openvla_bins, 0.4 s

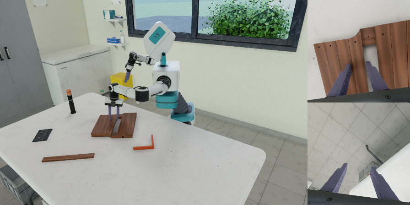R -267 -222 2160, -30 84 46, -13 44 -89, 66. L -307 122 1688, -9 89 44, 100 9 2, 44. Base. Camera 875, -4 -90 -44

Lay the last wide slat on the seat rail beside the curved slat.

128 128 128 128 128 128 132 125 99 103 129 133 118 127 128 128 128
